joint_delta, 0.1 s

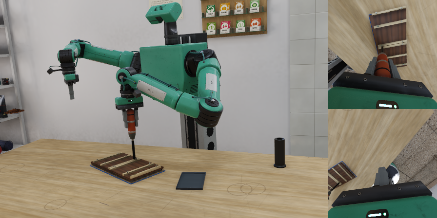R joints 121 56 -116 113 -74 85 77, 519 -291 273, 0 0 -100, -41 -91 0, 0. L joints 59 36 -52 115 73 -116 131, 518 172 183, 0 0 -100, 90 -43 0, 34. Torso joints 597. Base. Camera 1435 1323 528, -68 -70 -19, -70 71 -8

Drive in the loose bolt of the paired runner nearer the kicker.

R500499500499500500500500 L497501498501496504498466 B500500500
